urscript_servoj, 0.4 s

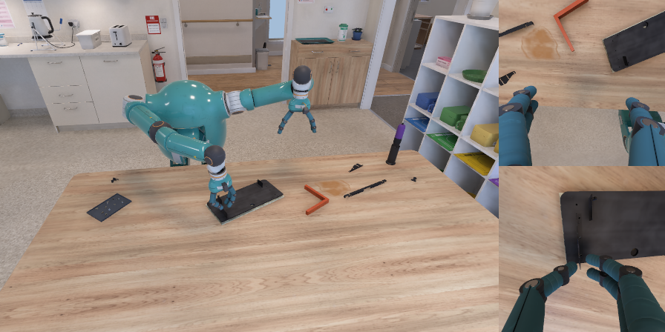R joints 124 3 -66 25 89 -93 -68, 582 144 838, -8 9 -99, -44 89 12, 12, tips 0 -15 145, 12 14 146, -12 14 146. L joints -28 99 87 104 -71 116 -67, 345 480 1019, 0 0 -100, 0 -100 0, 126, tips 0 75 145, 12 -74 147, -12 -74 147. Torso joints 351. Base. Camera 1455 122 1586, -83 11 -55, 13 99 0
servoj([2.1637, 0.0506, -1.1438, 0.4329, 1.5458, -1.6154, -1.1934]) # right
rq_move(230) # right
set_thumb([0.000, -0.015, 0.145]) # right
set_index([0.012, 0.014, 0.146]) # right
set_middle([-0.012, 0.014, 0.146]) # right
servoj([-0.4923, 1.7237, 1.5232, 1.8157, -1.2362, 2.0212, -1.1763]) # left
rq_move(0) # left
set_thumb([0.000, 0.075, 0.145]) # left
set_index([0.012, -0.074, 0.147]) # left
set_middle([-0.012, -0.074, 0.147]) # left
set_torso([0.351])
set_base([0.000, 0.000, 0.0000])

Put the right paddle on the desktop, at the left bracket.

servoj([2.1927, 0.0554, -1.1277, 0.4240, 1.5491, -1.6451, -1.1956]) # right
set_middle([-0.012, 0.015, 0.146]) # right
